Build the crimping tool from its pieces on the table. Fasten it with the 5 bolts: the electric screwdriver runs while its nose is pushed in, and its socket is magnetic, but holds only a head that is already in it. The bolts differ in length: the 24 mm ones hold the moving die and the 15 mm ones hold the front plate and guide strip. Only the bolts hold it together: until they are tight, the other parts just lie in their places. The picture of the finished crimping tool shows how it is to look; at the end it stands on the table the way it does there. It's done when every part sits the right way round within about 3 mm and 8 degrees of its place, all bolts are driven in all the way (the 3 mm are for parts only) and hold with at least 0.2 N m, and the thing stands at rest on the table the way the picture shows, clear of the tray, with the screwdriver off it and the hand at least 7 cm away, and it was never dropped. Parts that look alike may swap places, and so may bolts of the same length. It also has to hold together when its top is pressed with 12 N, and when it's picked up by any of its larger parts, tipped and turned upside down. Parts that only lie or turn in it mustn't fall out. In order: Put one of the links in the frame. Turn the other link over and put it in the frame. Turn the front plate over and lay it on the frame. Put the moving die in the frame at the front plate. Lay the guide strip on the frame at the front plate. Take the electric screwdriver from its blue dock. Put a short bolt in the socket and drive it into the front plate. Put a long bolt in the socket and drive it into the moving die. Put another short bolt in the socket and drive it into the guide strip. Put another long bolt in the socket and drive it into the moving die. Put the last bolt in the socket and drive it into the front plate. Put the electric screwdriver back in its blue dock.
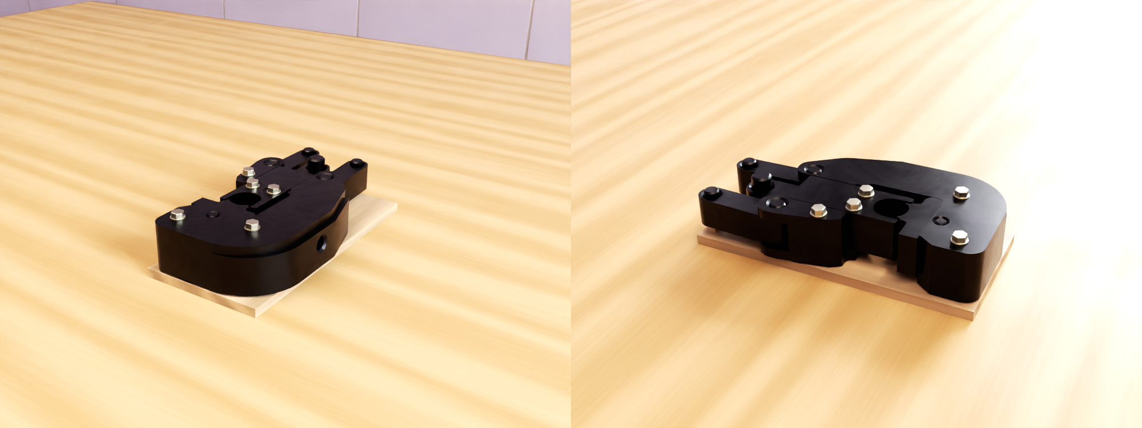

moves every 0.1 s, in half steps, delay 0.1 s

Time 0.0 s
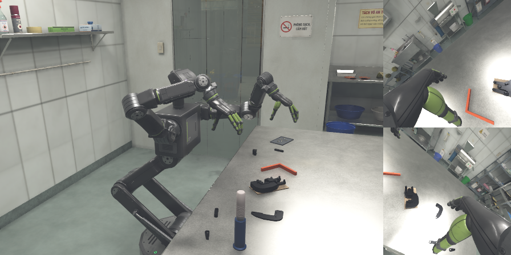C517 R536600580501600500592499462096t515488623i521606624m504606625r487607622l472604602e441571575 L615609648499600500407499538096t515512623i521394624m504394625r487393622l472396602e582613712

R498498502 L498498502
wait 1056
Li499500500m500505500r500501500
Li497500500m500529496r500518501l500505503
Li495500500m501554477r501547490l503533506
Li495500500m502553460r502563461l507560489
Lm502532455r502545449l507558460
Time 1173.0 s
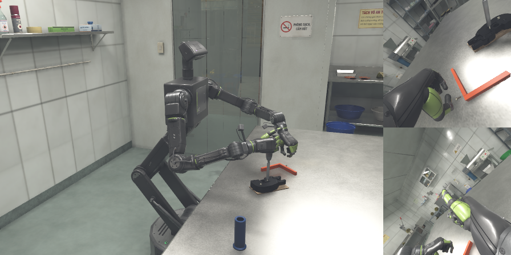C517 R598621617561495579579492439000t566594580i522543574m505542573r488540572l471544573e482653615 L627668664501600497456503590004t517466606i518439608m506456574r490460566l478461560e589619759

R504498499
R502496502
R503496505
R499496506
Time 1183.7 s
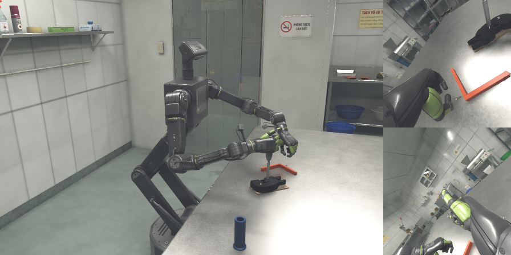C517 R598621618560495580579492439000t566594580i522543574m505542573r488540572l471544573e482653615 L627668664501600497456503590004t517466606i518439608m506456574r490460566l478461560e589619759

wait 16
R500496502
hold
hold
R498498502
R498500500
hold
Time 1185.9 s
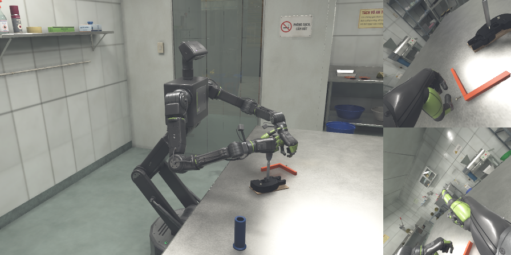C517 R598621618560496580579492439000t566594580i522543574m505542573r488540572l471544573e482653615 L627668664501600497456503590004t517466606i518439608m506456574r490460566l478461560e589619759

R498500502
hold
hold
R498498502
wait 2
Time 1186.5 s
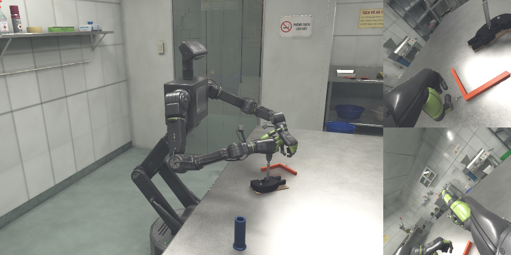C517 R598622618560495580579492439000t566594580i522543574m505542573r488540572l471544573e482653616 L627668664501600497456503590004t517466606i518439608m506456574r490460566l478461560e589619759

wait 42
R498500502
R498506502
R498510502
R498514502
hold
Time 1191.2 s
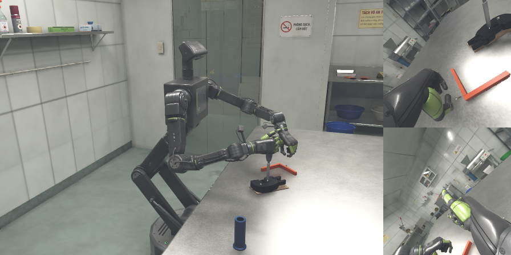C517 R598623618561496579579491439000t566594580i522543574m505542573r488540572l471544573e482654616 L627668664501600497456503590004t517466606i518439608m506456574r490460566l478461560e589619759

R498510500
hold
R498510500
hold
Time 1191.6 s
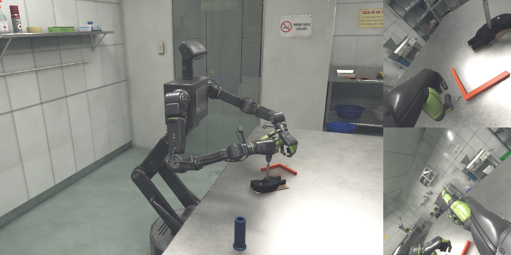C517 R598623618561496579579491439000t566594580i522543573m505542573r488540572l471544573e482654616 L627668664501600497456503590004t517466606i518439608m506456574r490460566l478461560e589619759

hold
R500510502
hold
hold
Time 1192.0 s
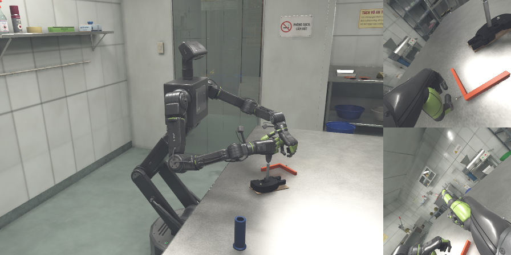C517 R598623618561497579579491439000t566594580i522543573m505542573r488540572l471544573e482654616 L627668664501600497456503590004t517466606i518439608m506456574r490460566l478461560e589619758

R498510500
hold
hold
hold
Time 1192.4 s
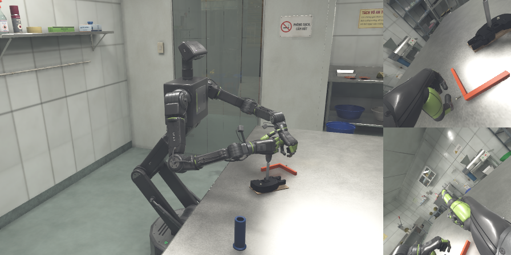C517 R598623618561498579579491439000t567594580i522543573m505542573r488540572l471544573e482653616 L627668664501600497456503590004t517466606i518439608m506456574r490460566l478461560e589619758

R498510502
hold
hold
hold
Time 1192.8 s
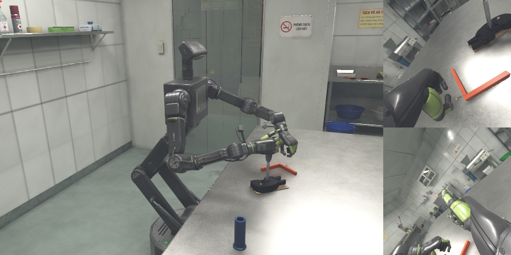C517 R598623618561498580579491439000t567594580i522543573m505542573r488540572l471544573e482653616 L627668664501600497456503590004t517466606i518439608m506456574r490460566l478461560e589619758

hold
hold
hold
hold
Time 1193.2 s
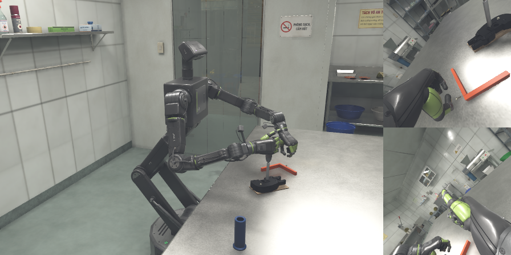C517 R598623618561497580579491439000t567594580i522543573m505542573r488540572l471544573e482653616 L627668664501600497456503590004t517466606i518439608m506456574r490460566l478461560e589619758

hold
hold
hold
hold
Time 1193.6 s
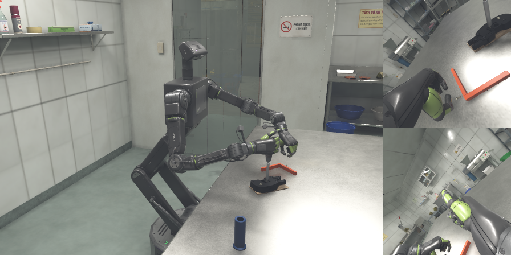C517 R598623618561497580579491439000t567594580i522543573m505542573r488540572l471544573e482653616 L627668664501600497456503590004t517466606i518439608m506456574r490460566l478461560e589619758

hold
hold
hold
hold
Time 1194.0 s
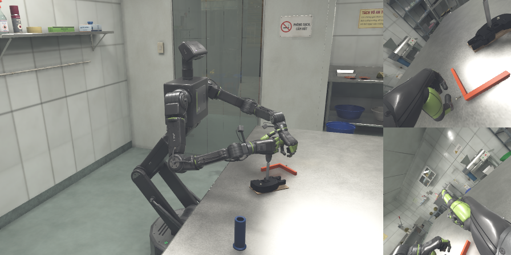C517 R598623618561497580579491439000t567594580i522543573m505542573r488540572l471544573e482653616 L627668664501600497456503590004t517466606i518439608m506456574r490460566l478461560e589619758

hold
hold
hold
hold
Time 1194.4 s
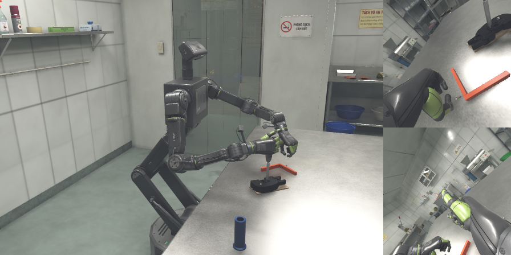C517 R598623618561497580579491439000t567594580i522543573m505542573r488540572l471544573e482653616 L627668664501600497456503590004t517466606i518439608m506456574r490460566l478461560e589619758

hold
hold
Re510514526
hold
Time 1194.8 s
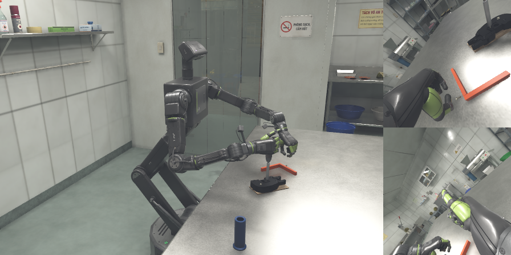C517 R598623618561498580579491440000t567594580i522543573m505542573r488540572l471544573e482654617 L627668664501600497456503590004t517466606i518439608m506456574r490460566l478461560e589619758

R500508502i500500497m500501497r500501498l500500498
R500506500
R498502500i500500496m500501495r500501495l500499498
R498500502
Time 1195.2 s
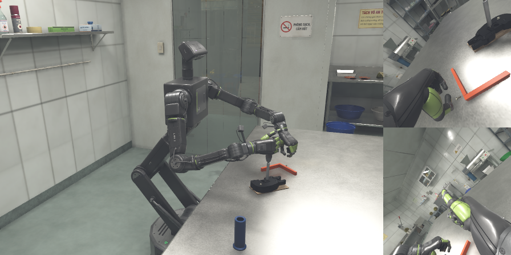C517 R598623618561497580579491439000t567594580i522543574m505542573r489540572l471544572e483654617 L627668664501600497456503590004t517466606i518439608m506456574r490460566l478461560e589619758

hold
R498502502
R498500502r500501495
hold
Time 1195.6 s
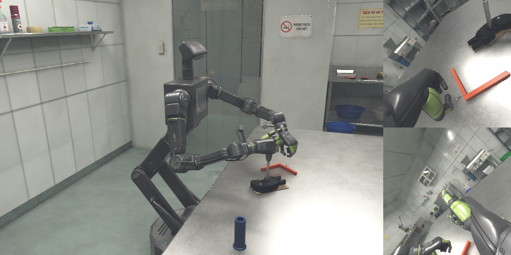C517 R598622618561497580579491439000t567594580i522543573m505541573r489539571l471543572e483654617 L627668664501600497456503590004t517466606i518439608m506456574r490460566l478461560e589619759

R498500502
Rm500501495
hold
hold
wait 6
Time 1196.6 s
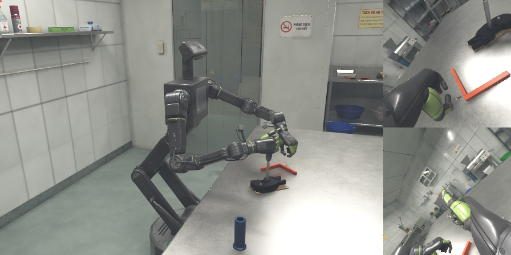C517 R598622618561497580579491439000t567594580i522543573m505541573r489539571l471543572e483654617 L627668664501600497456503590004t517466606i518439608m506456574r490460566l478461560e589619759

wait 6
R498504502
hold
R498502502
hold
hold
hold
hold
R498504502
hold
R498502502
hold
Ri500500496
hold
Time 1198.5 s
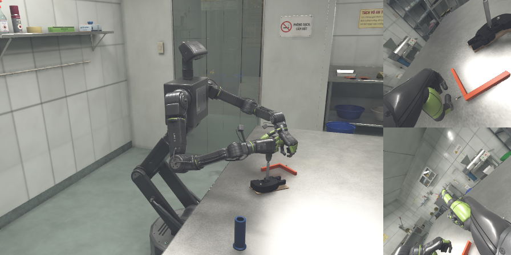C517 R598622618561496580579491439000t567594580i522543573m505541573r489539571l471543572e483654617 L627668664501600497456503590004t517466606i518439608m506456574r490460566l478461560e589619759

hold
hold
hold
hold
hold
hold
hold
hold
hold
hold
hold
hold
hold
R498504502
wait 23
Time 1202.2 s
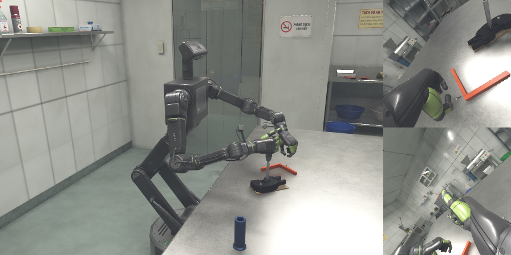C517 R598622618561496580579491439000t567594580i522543573m505541573r489539571l471543572e483654617 L627668664501600497456503590004t517466606i518439608m506456574r490460566l478461560e589619759

hold
hold
hold
hold
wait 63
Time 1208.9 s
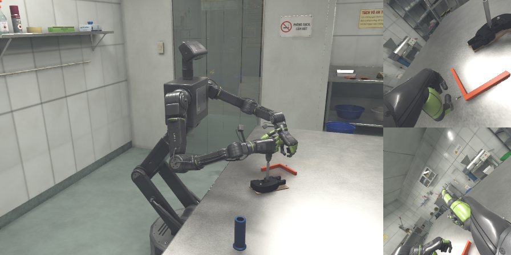C517 R598622618561496580579491439000t567594580i522543573m505541573r489539571l471543572e483654617 L627668664501600497456503590004t517466606i518439608m506456574r490460566l478461560e589619759

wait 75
R498500502
R499498504
R501496504
R498494502
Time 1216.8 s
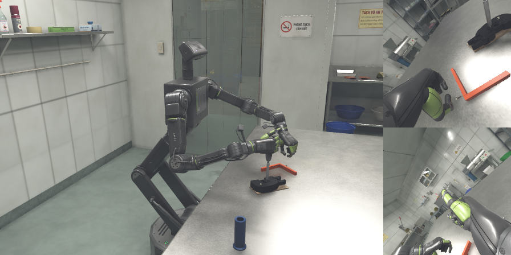C517 R598622618561497580579491439000t567594580i522543573m505541573r489539571l471543572e483654617 L627668664501600497456503590004t517466606i518439608m506456574r490460566l478461560e589619759

R498494502
R498494502502500498500
hold
R498496502502500498500
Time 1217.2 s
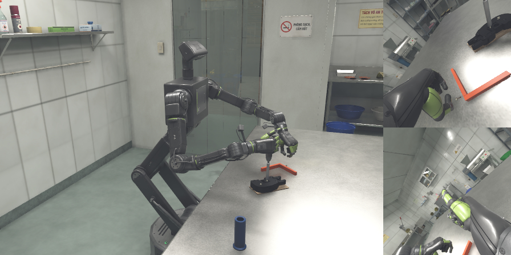C517 R598622618560495580579491439000t566594580i522543573m505541573r489539571l471543572e483654618 L627668664501600497456503590004t517466606i518439608m506456574r490460566l478461560e589619759

hold
R498496502500500498500
hold
hold
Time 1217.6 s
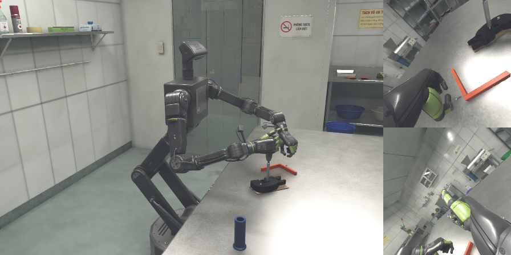C517 R598621618560494580579491439000t566594580i522543573m505541573r489539571l471543572e483655618 L627668664501600497456503590004t517466606i518439608m506456574r490460566l478461560e589619759

hold
hold
hold
hold
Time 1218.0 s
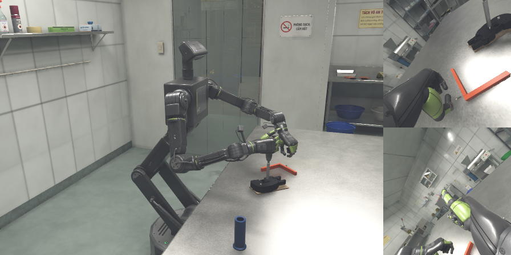C517 R598621618560494579579491439000t566594580i522543573m505541572r489539571l471543572e483655618 L627668664501600497456503590004t517466606i518439608m506456574r490460566l478461560e589619759

hold
hold
hold
hold
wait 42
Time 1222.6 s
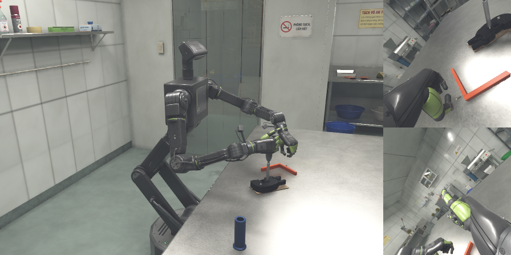C517 R598621618560494579579491439000t566594580i522543573m505541572r489539571l471543572e483655618 L627668664501600497456503590004t517466606i518439608m506456574r490460566l478461560e589619759

hold
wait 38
Rr500501496
R498494502
hold
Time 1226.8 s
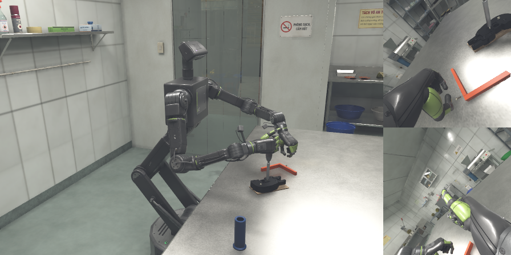C517 R598621618560494579579491439000t566594580i522543573m505541572r489539571l471543572e483655618 L627668664501600497456503590004t517466606i518439608m506456574r490460566l478461560e589619759

hold
R500496500498500498500
hold
R500496502498500498500
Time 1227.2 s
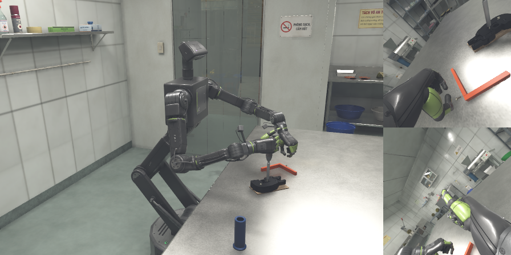C517 R598621617560494579579490439000t566594580i522543573m505541572r489539571l471543572e484655618 L627668664501600497456503590004t517466606i518439608m506456574r490460566l478461560e589619759

hold
hold
hold
hold
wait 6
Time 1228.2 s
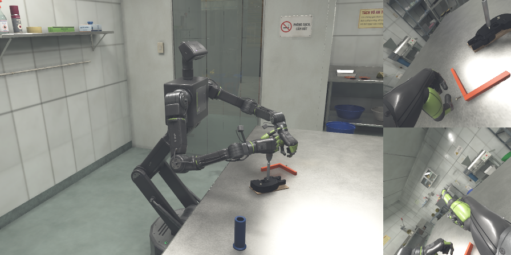C517 R598621617560494579579490439000t566594580i522543573m505541572r489539571l471543572e484655618 L627668664501600497456503590004t517466606i518439608m506456574r490460566l478461560e589619759

hold
hold
hold
hold
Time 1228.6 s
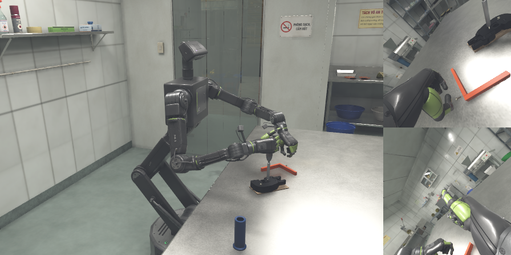C517 R598621617560494579579490439000t566594580i522543573m505541572r489539571l471543572e484655618 L627668664501600497456503590004t517466606i518439608m506456574r490460566l478461560e589619759

hold
hold
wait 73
R498498502
hold
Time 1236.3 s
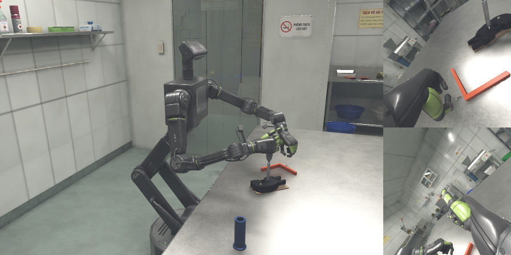C517 R598621617560494579579490439000t566594580i522543573m505541572r489539571l471543572e484655618 L627668664501600497456503590004t517466606i518439608m506456574r490460566l478461560e589619759

R498500502
hold
hold
R498498502
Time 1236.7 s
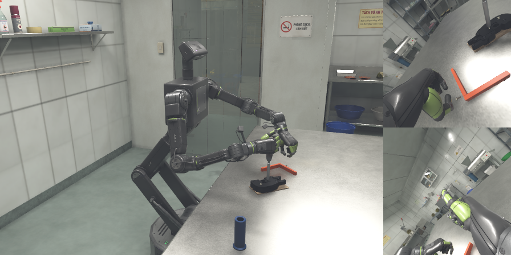C517 R598622617560494579579490439000t566594580i522543573m505541572r489539571l471543572e484655619 L627668664501600497456503590004t517466606i518439608m506456574r490460566l478461560e589619759

R498500502
hold
hold
hold
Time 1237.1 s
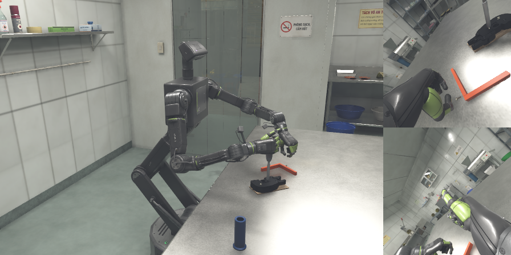C517 R598622617560494579579490439000t566594580i522543573m505541572r489539571l471543572e483655619 L627668664501600497456503590004t517466606i518439608m506456574r490460566l478461560e589619759

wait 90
R499498504
hold
R500500502
R500500502
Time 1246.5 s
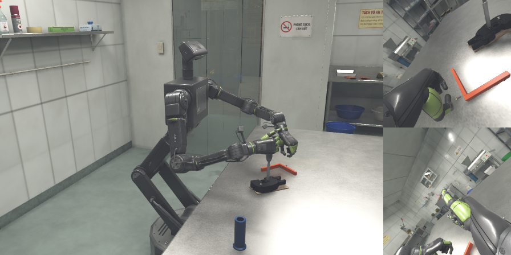C517 R598622618560494579579490439000t566594580i522543573m505541572r489539571l471543572e484655619 L627668664501600497456503590004t517466606i518439608m506456574r490460566l478461560e589619759

R498502502
hold
hold
hold
